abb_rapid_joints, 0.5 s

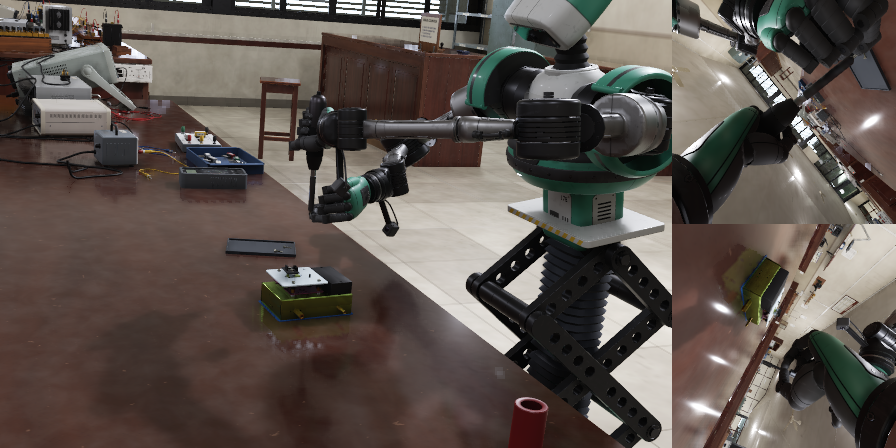R joints 45 50 -66 123 -22 -42 -3, 556 -85 129, 94 -24 -24, 25 97 1, 0, tips 17 40 106, 19 53 108, 6 44 64, -10 42 57, -22 42 52. L joints 101 27 -100 81 -2 33 -4, 595 -126 275, 64 -76 -10, 76 63 14, 0, tips 35 -64 103, 20 -39 66, 5 -38 66, -10 -34 61, -22 -33 59. Torso joints 211. Base. Camera 1105 1400 540, -37 -89 -26, -93 36 8
T_ROB_R: MoveAbsJ [45.5,50.1,-65.8,122.6,-22.1,-42.5,-3.0], vmax, fine, tool0;
T_ROB_R: g_MoveTo 0.0;
T_ROB_R: Set_thumb [17.3,40.0,106.3];
T_ROB_R: Set_index [19.4,52.6,107.9];
T_ROB_R: Set_middle [6.4,44.4,64.1];
T_ROB_R: Set_ring [-10.2,42.3,57.3];
T_ROB_R: Set_little [-21.9,41.6,52.2];
T_ROB_L: MoveAbsJ [101.5,27.1,-99.5,80.9,-1.8,33.2,-3.5], vmax, fine, tool0;
T_ROB_L: g_MoveTo 0.0;
T_ROB_L: Set_thumb [34.9,-64.4,102.7];
T_ROB_L: Set_index [20.2,-39.4,65.7];
T_ROB_L: Set_middle [5.1,-37.8,65.9];
T_ROB_L: Set_ring [-10.1,-34.2,61.5];
T_ROB_L: Set_little [-22.0,-32.6,58.6];
Set_torso [210.6];
Set_base [0.0,0.0,0.0];

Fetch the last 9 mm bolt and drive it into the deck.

T_ROB_R: MoveAbsJ [46.3,53.1,-65.7,122.5,-20.4,-35.3,-3.0], vmax, fine, tool0;
T_ROB_R: Set_thumb [18.0,44.1,104.3];
T_ROB_R: Set_index [20.0,49.4,105.7];
T_ROB_R: Set_middle [6.4,44.4,64.0];
T_ROB_R: Set_ring [-10.3,42.4,57.6];
T_ROB_R: Set_little [-21.6,41.5,52.4];
T_ROB_L: MoveAbsJ [101.9,27.1,-99.8,81.0,-1.8,33.2,-3.1], vmax, fine, tool0;
T_ROB_L: Set_thumb [34.4,-65.4,102.1];
T_ROB_L: Set_index [20.5,-45.4,57.8];
T_ROB_L: Set_middle [5.3,-45.2,59.2];
T_ROB_L: Set_ring [-10.1,-42.2,54.5];
T_ROB_L: Set_little [-21.8,-39.7,48.7];
Set_base [-0.1,0.0,0.0];
